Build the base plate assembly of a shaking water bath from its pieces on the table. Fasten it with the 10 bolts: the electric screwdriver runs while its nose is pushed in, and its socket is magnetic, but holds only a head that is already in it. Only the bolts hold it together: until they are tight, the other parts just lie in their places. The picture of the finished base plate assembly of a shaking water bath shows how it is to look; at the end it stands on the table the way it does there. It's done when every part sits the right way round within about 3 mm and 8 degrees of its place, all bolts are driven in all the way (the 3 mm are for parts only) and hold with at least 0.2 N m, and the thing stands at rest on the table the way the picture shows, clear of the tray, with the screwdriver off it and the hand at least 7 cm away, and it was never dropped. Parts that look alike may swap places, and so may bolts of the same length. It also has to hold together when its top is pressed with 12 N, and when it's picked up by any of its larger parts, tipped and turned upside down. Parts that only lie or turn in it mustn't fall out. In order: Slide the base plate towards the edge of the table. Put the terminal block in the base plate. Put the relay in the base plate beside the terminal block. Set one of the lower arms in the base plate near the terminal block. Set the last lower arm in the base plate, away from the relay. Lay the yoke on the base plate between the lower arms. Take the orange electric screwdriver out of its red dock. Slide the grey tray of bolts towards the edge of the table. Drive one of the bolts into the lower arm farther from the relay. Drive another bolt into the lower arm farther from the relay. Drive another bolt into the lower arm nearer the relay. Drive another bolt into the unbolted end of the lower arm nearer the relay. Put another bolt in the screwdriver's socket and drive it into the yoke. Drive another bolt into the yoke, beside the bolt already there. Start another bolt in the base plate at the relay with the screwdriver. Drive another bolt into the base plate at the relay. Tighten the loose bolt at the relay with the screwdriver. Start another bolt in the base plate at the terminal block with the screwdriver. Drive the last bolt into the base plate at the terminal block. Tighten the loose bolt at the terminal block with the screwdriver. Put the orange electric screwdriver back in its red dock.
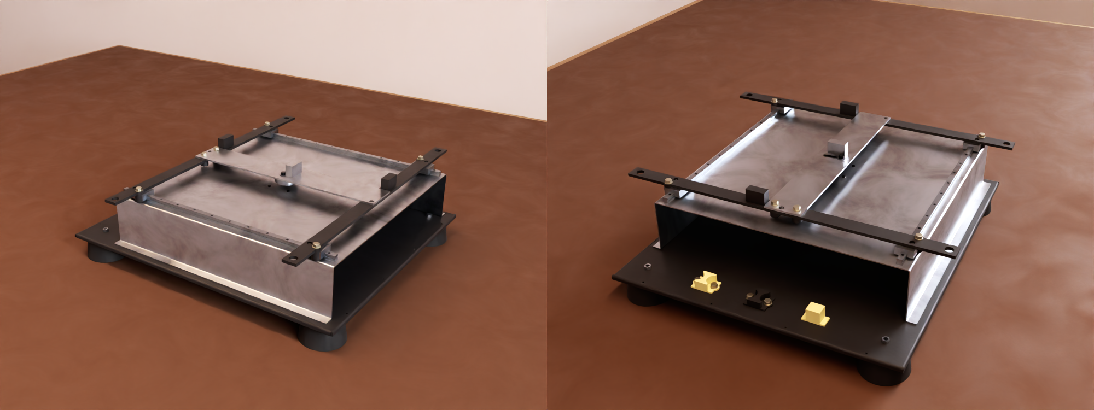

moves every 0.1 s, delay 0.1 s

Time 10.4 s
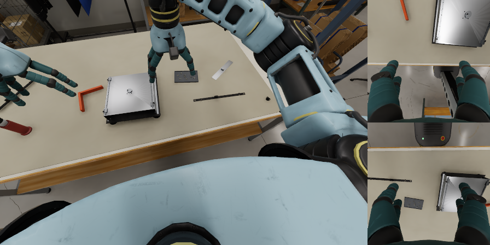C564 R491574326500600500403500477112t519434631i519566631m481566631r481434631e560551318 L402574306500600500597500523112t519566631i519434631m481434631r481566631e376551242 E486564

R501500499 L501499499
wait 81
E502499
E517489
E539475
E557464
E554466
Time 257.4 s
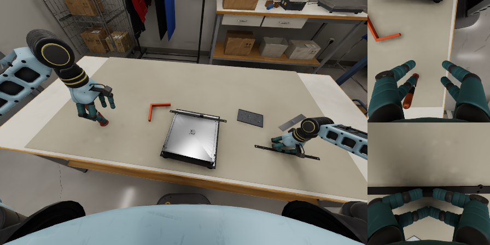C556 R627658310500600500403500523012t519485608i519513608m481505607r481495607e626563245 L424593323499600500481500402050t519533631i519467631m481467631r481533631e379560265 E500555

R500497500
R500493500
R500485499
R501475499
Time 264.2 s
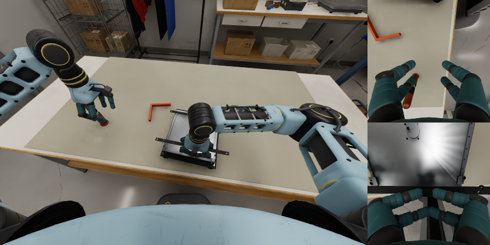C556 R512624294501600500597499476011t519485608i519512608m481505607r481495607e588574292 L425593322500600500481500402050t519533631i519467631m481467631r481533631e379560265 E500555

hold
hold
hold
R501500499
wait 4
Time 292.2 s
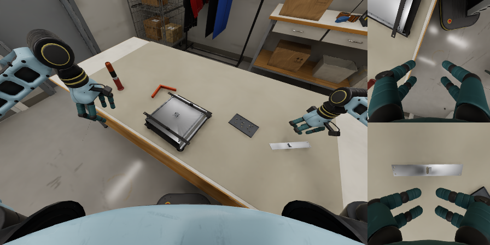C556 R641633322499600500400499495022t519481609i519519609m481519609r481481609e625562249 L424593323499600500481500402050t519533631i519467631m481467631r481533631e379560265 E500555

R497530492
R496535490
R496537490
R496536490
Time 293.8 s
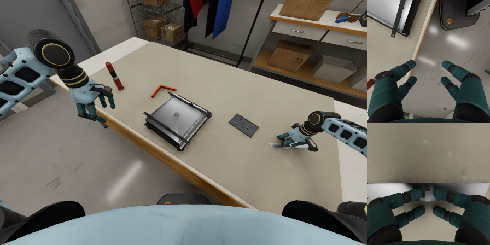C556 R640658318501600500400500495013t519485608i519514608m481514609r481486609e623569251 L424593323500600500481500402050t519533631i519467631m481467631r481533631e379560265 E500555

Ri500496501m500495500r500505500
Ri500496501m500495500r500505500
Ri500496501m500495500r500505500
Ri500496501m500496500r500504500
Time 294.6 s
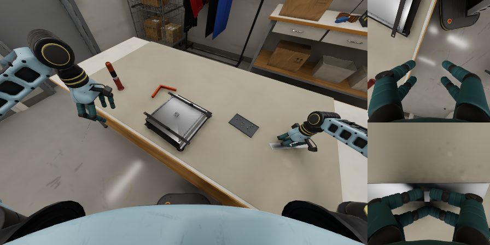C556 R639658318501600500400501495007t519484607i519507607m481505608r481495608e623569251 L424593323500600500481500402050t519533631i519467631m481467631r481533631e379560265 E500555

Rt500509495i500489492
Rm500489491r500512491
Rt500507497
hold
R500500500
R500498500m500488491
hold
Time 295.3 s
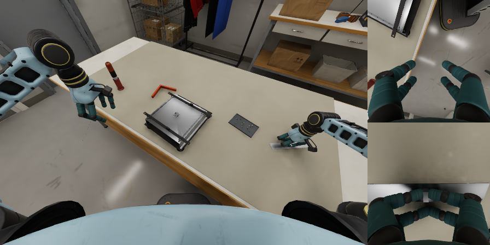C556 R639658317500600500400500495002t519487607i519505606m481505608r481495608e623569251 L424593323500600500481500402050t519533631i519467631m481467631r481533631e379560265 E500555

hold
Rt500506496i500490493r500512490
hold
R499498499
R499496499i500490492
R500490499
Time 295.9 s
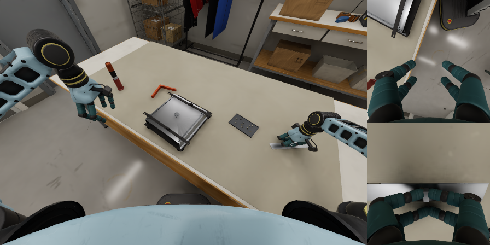C556 R639658317500600500400500495002t519487607i519505607m481505608r481495608e623569251 L424593323499600500481500402050t519533631i519467631m481467631r481533631e379560265 E500555

R501481500
R501471499
R501463498
R501464498
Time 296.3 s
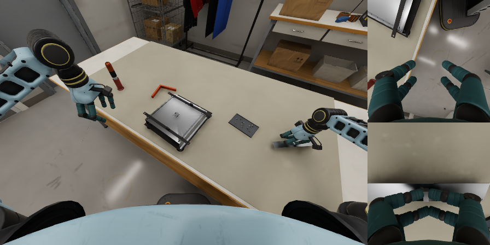C556 R640651317500600500400500495002t519487607i519505607m481505608r481495608e624566249 L424593322499600500481500402050t519533631i519467631m481467631r481533631e379560265 E500555

R500473498
R500485499
R500493499
hold
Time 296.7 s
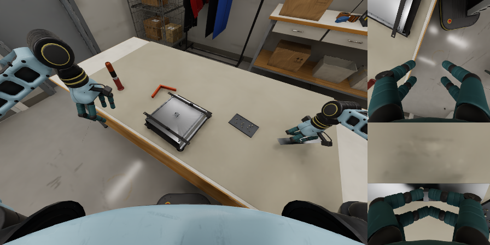C556 R640643317500600500400500495002t519487607i519505607m481505608r481495608e625562246 L424593323499600500481500402050t519533631i519467631m481467631r481533631e379560265 E500555

hold
hold
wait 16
R497498500
R493497501500499500500
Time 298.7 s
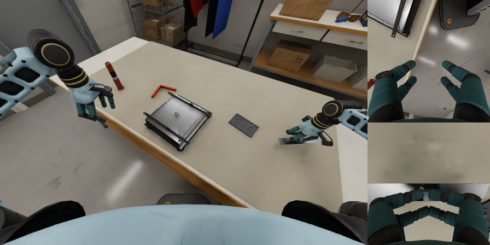C556 R640643317500600500400500495002t519487607i519505607m481505608r481495608e625562246 L424593323499600500481500402050t519533631i519467631m481467631r481533631e379560265 E500555

R485493503500498500500
R475489505500496500500t500507495
R465484507500495500500
R457480510500493500500
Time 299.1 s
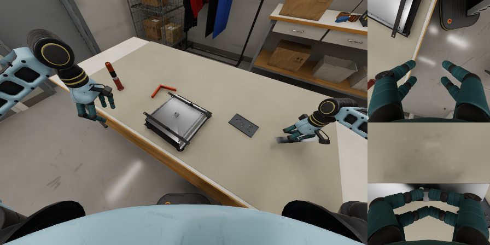C556 R633640319500600500400500491002t519487607i519505607m481505608r481495608e625562246 L424593323499600500481500402050t519533631i519467631m481467631r481533631e379560265 E500555

R450478512500492500500
R444479514500492500500
R442481514500492500500
R443482514500492500500e493506521
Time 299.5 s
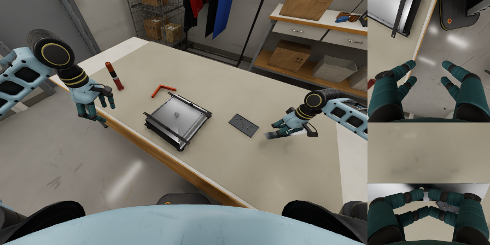C556 R617634323501600500401501483002t519487607i519505607m481505608r481495608e625562248 L424593323499600500481500402050t519533631i519467631m481467631r481533631e379560265 E500555

R444482512500491500500
R444481512500491500500
R444480511500491500500
R445481511500492500500
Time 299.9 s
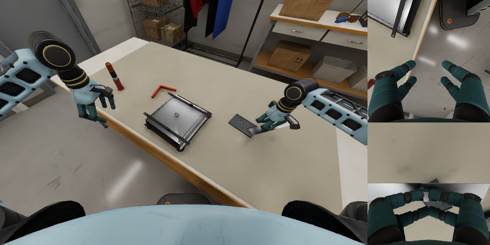C556 R595627329501600500404501471002t519487607i519505607m481505608r481495608e622566257 L424594322499600500481500402050t519533631i519467631m481467631r481533631e379560265 E500555

R445482512500492500500e484507531
R444484515500491500500
R444486516500491500500
R444489514500491500500
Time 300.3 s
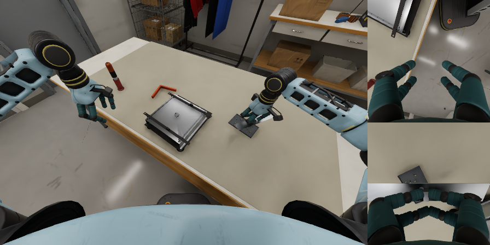C556 R578622333502600500407502463002t519487607i519505607m481505608r481495608e617568266 L424594322499600500481500402050t519533631i519467631m481467631r481533631e379560265 E500555

R445492511500492500500
R446495511501492500500
R445497512501491500500e468504533
R443499512501491500500
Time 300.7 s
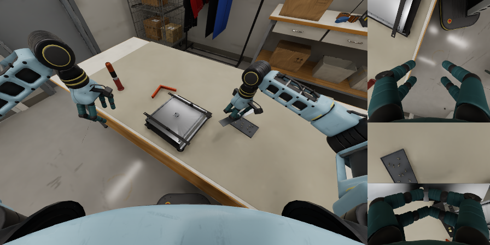C556 R557620339502600501412502452002t519487607i519505607m481505608r481495608e605571281 L424594322499600500481500402050t519533631i519467631m481467631r481533631e379560265 E500555

R442500512501491500500
R442499511501491500500
R443498511501491500500
R443498512501491500500
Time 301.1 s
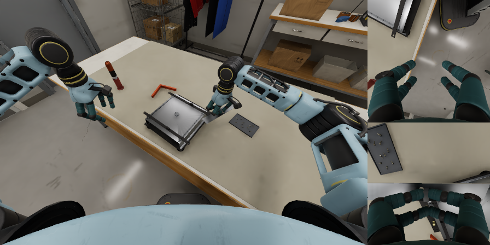C556 R539619343503600501417503444002t519487607i519505607m481505608r481495608e595571289 L425592322500600500481500402050t519533631i519467631m481467631r481533631e379560265 E500555

R443499513501491500500
R445499513501491500500
R449499511501492501500
R455499509501493501500
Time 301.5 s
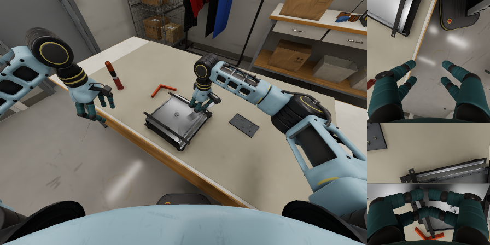C556 R520619348503600501424503436002t519487607i519505607m481505608r481495608e578570297 L425593322499600500481500402050t519533631i519467631m481467631r481533631e380560265 E500555

R465499507501494501500
R477499504
R488500502501498500500
R495500500501499500500i500491493
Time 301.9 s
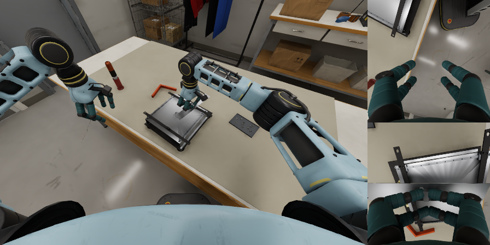C556 R507619351503600501428503431002t519487607i519505607m481505608r481495608e564569300 L425593322500600500481500402050t519533631i519467631m481467631r481533631e380560265 E500555

hold
R501499499
Ri500490492r500513490
hold
R501499499
hold
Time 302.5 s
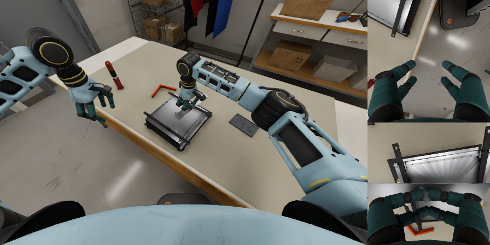C556 R507619351503600502428503430002t519487607i519505607m481505608r481495608e564569300 L425593322500600500481500402050t519533631i519467631m481467631r481533631e380560265 E500555

Rm500487490
B502503508
B506510524
B510517539
B512519544
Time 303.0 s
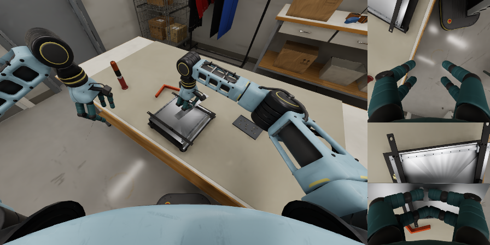C556 R506619351502600502428503430002t519487607i519505607m481505608r481495609e564569299 L424592322499600500481500402050t519533631i519467631m481467631r481533631e379560266 E500555

B510515536
B505508519
hold
hold
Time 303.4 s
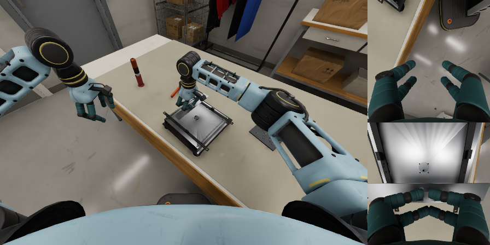C556 R508619351503600502428504430002t519487607i519505607m481505608r481495609e566569299 L426593322500600500481500402050t519533631i519467631m481467631r481533631e382560264 E500555

hold
hold
hold
hold
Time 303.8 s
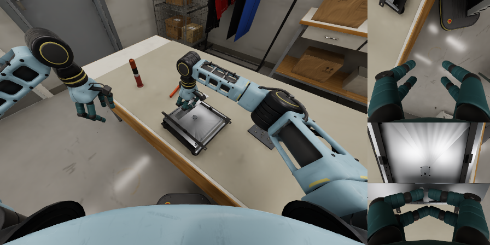C556 R507619351503600502428503430002t519487607i519505607m481505608r481495609e563569300 L424593322500600500481500402050t519533631i519467631m481467631r481533631e379560265 E500555

hold
hold
hold
hold
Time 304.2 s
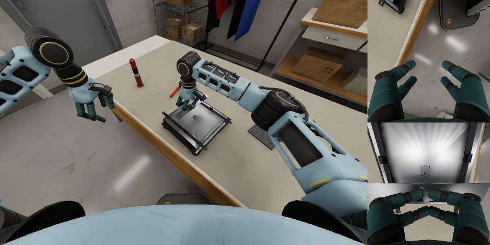C556 R507619351503600502428503430002t519487607i519505607m481505608r481495609e563569300 L425592322500600500481500402050t519533631i519467631m481467631r481533631e379560265 E500555

hold
hold
hold
hold
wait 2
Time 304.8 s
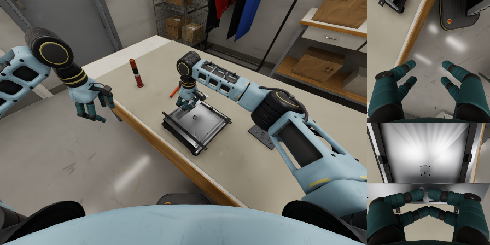C556 R507619351503600502428503430002t519487607i519505607m481505608r481495609e563569300 L425593322500600500481500402050t519533631i519467631m481467631r481533631e380560265 E500555

hold
R501502499
R501505499
R500508499
R500509499
R500509499i500490493
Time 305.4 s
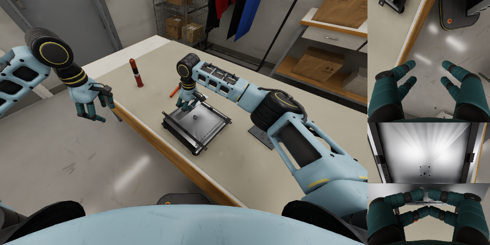C556 R507621351503600502428503430002t519487607i519505607m481505608r481495609e563570300 L425593322500600500481500402050t519533631i519467631m481467631r481533631e380560265 E500555

R500509499
R500507499
Ri500490492
hold
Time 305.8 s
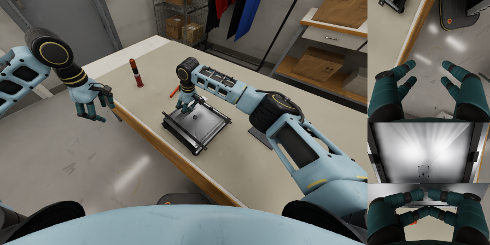C556 R506624351503600502428503430002t519487607i519505607m481505608r481495609e563571299 L425593322500600500481500402050t519533631i519467631m481467631r481533631e380560265 E500555

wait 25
R502499499
R503501498
R505503496
R508508491
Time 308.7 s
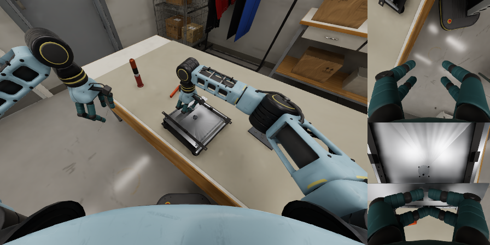C556 R507624351503600502428503430002t519487607i519505607m481505608r481495609e563571299 L425593322500600500481500402050t519533631i519467631m481467631r481533631e380560265 E500555

R511512488499500501500
R512516487
R510517489
R507515492
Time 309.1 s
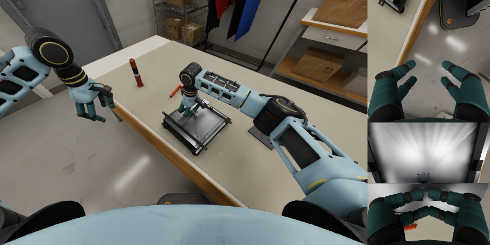C556 R509628348502600502428502430002t519487607i519505607m481505608r481495609e567574298 L425593322500600500481500402050t519533631i519467631m481467631r481533631e380560265 E500555

R505512495
R503508498
R502505499
R501503499
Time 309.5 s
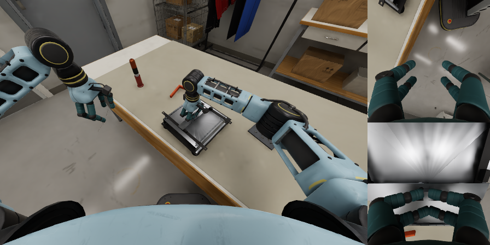C556 R511633346502600501428502430002t519487607i519505607m481505608r481495609e570577297 L425593322500600500481500402050t519533631i519467631m481467631r481533631e380560265 E500555

R500502499
R500502499
R500502499
hold
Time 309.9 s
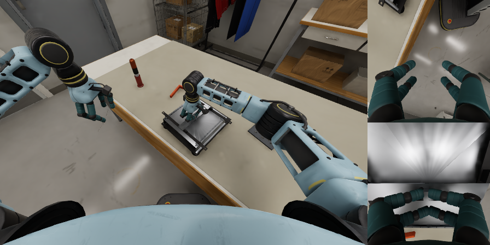C556 R511635346502600501428502430002t519487607i519505607m481505608r481495609e569577297 L425593322500600500481500402050t519533631i519467631m481467631r481533631e380560265 E500555

R501501499
R500500498
R500500497
hold
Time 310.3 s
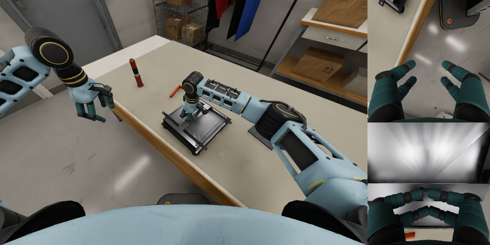C556 R511635346502600501428502430002t519487607i519505607m481505608r481495609e569578297 L425593322500600500481500402050t519533631i519467631m481467631r481533631e380560265 E500555

R500500498
R501500499
R502500501
R503500502
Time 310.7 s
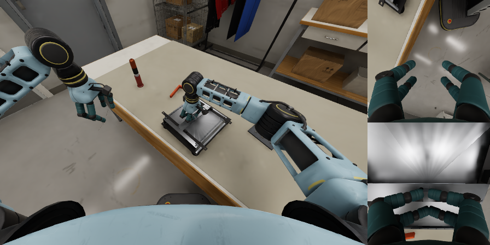C556 R511635346502600501428502430002t519487607i519505607m481505608r481495609e569578297 L425593322500600500481500402050t519533631i519467631m481467631r481533631e379560265 E500555

R504500503
R504500502
hold
R502499499
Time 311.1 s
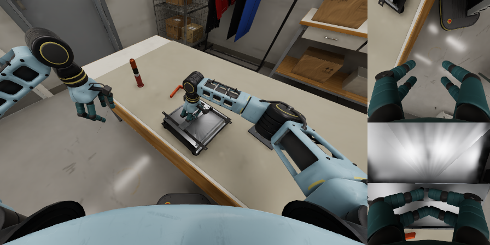C556 R512635347502600501428502430002t519487607i519505607m481505608r481495609e569578297 L425593322500600500481500402050t519533631i519467631m481467631r481533631e380560265 E500555

R501499497
R500499496
R499499495
R500500495
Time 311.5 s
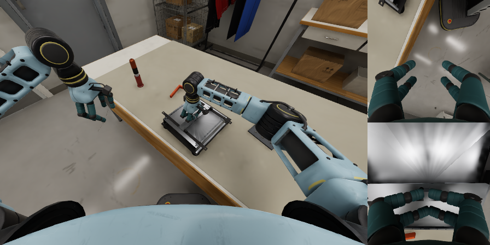C556 R511635346502600501428502430002t519487607i519505607m481505608r481495609e569578297 L425593322500600500481500402050t519533631i519467631m481467631r481533631e380560265 E500555

R501500496
R502500497
R502500498
R502500499
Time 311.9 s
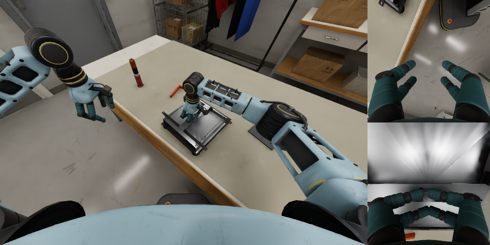C556 R512635346502600501428502430002t519487607i519505607m481505608r481495609e570578296 L425593322500600500481500402050t519533631i519467631m481467631r481533631e380560264 E500555

R501500499
hold
R501500499t500506496i500492494m500490492r500510492
Rt500502499i500497498m500497498r500504498
Rt500499500i500501500m500501500r500499500
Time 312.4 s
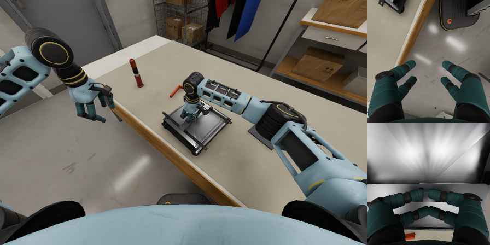C556 R512635346502600501428502430002t519487607i519505607m481506609r481495609e570578297 L425593322500600500481500402050t519533631i519467631m481467631r481533631e380560265 E500555

Rt500497500i500503500m500503500r500497500
Rt500495500i500505500m500505499r500495499
Rt500491501i500514501m500511500r500488500
Rt500491501i500515501r500489500
